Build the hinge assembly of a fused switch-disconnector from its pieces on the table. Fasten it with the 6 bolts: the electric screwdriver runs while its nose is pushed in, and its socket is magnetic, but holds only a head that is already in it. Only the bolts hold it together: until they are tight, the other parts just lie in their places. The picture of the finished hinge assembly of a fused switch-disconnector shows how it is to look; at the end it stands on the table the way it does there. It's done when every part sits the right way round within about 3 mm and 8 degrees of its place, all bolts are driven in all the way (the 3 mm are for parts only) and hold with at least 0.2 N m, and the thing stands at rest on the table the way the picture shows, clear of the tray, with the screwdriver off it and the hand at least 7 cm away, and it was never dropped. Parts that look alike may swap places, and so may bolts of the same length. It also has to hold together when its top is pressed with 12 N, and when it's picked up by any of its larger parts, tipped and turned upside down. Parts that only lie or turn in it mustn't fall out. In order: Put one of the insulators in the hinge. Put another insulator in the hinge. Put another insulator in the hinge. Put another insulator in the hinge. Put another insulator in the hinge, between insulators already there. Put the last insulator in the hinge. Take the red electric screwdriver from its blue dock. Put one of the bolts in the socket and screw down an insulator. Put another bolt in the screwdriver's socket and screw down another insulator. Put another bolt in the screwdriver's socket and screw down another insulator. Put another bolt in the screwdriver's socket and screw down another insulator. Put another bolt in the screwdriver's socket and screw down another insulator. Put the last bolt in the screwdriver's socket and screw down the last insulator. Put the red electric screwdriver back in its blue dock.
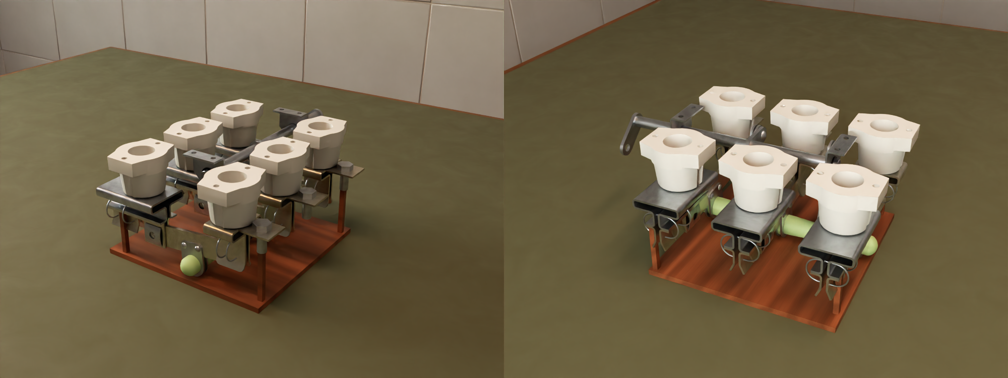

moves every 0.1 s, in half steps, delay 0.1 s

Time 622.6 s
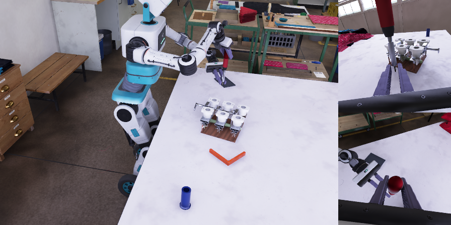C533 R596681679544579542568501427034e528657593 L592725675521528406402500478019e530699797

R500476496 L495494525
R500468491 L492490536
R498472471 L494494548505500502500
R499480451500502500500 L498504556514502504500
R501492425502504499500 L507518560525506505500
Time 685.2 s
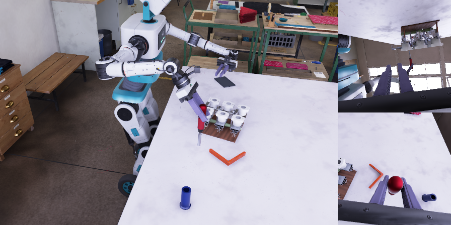C533 R543687517556579476460501408034e437648558 L586718688451516414587501450019e550691772

R468502397498528501500
R468502397497528499500
R466502398499528498500
R466502398500528500500
R467502400498528501500
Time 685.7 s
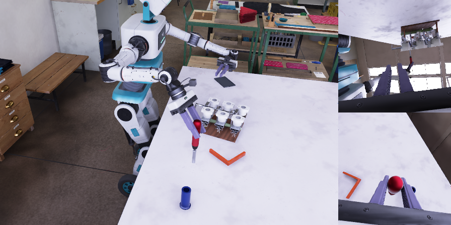C533 R534688489549579463438502422034e444651556 L586717688451516414587500450019e550690772

R468504401498528501500
R472510413497524499500e545514492
R477520431497520499500
R485526454498514501500
R493530479498508501500
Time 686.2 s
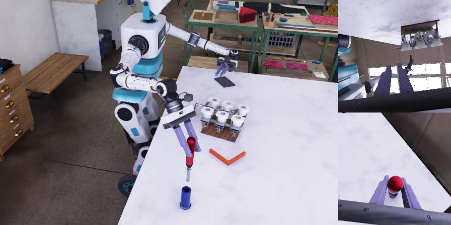C533 R527692466539579453422501437034e455656554 L586717688451516415587500450019e550690772

R499524494
R499516498500500500500
R500508500
hold
hold
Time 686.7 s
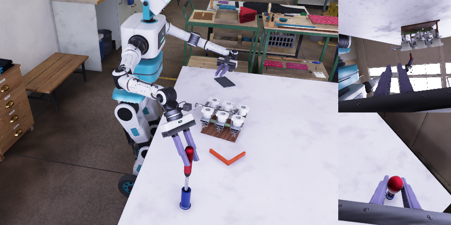C533 R526698464538579452421501439034e455657554 L586718688451516414587501450019e550690772

hold
hold
hold
R499498503
hold
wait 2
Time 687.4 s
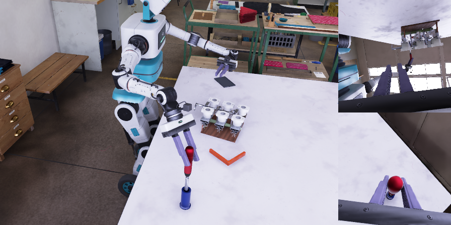C533 R526698464538579452421501439034e455656554 L586717688451516414587501450019e550690772

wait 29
R500502500
R500508500
R501522502
R501532502
R500540500
R498546501
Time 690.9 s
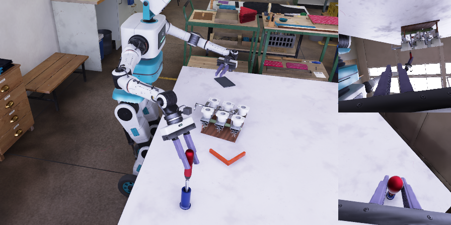C533 R527704464538579452421501439034e454657554 L586717688451516414587500450019e550690772

R498548501
R498546501
R498540501
R501532502
R501522502
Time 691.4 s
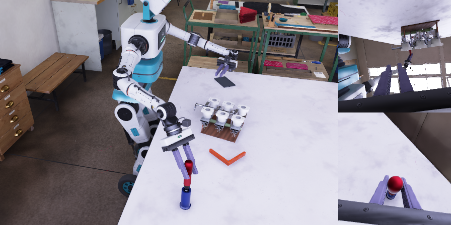C533 R527716464538579452421501439034e454659554 L586717688451516414587501450019e550690772

R501516502
R498510501
R498506501
hold
hold
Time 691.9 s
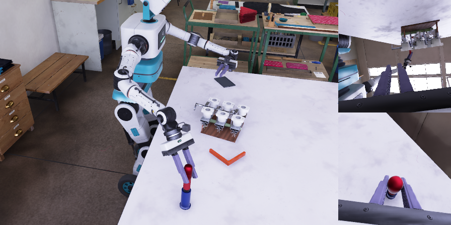C533 R527720464538579452421501439034e454659554 L586717688451516414587500450019e550690772

hold
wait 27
R500500500499500498532
hold
hold
hold
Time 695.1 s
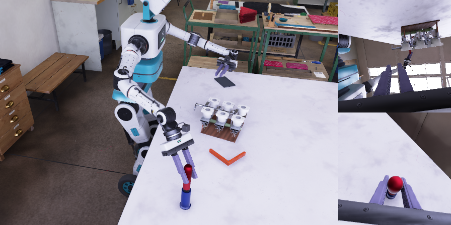C533 R527720464538579452421501439047e454659554 L586717688451516414587500450019e550690772

R501500502
hold
hold
R497496504
R495490507
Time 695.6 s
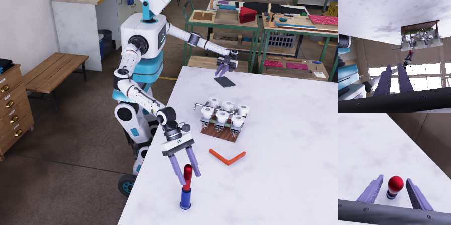C533 R527720464538579452421501439066e454659554 L586718688451516414587501450019e550690772

R489480513
R484470517
R483460523
R481452528
R480448526
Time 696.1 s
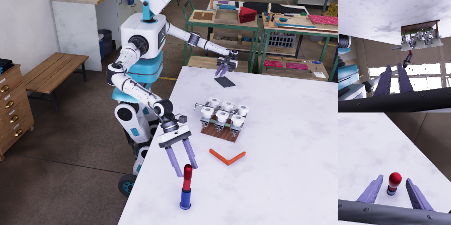C533 R522711469538578451421501439066e445651555 L586717688451516414587500450019e550690772

R481452524
R487464518
R492476511
R496488505
hold
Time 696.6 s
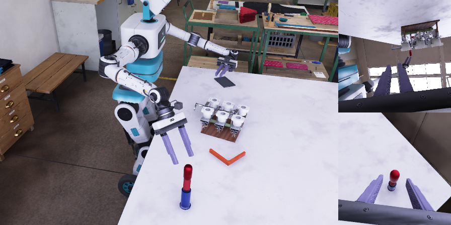C533 R519702474538579451421501439066e439645557 L586717688451516414587500450019e550690772

hold
hold
hold
hold
hold
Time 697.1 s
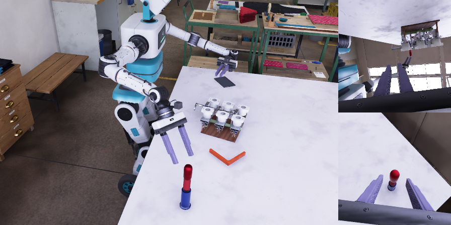C533 R519702474538579452421501439066e439645557 L586717688451516414587500450019e550690772

hold
hold
hold
hold
hold
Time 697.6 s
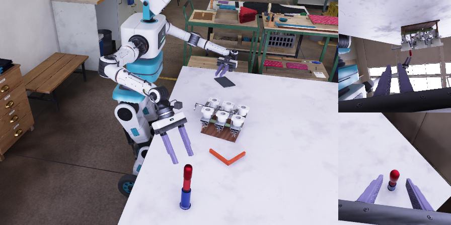C533 R519702473538579452421501439066e439645557 L586717688451516414587500450019e550690772

done
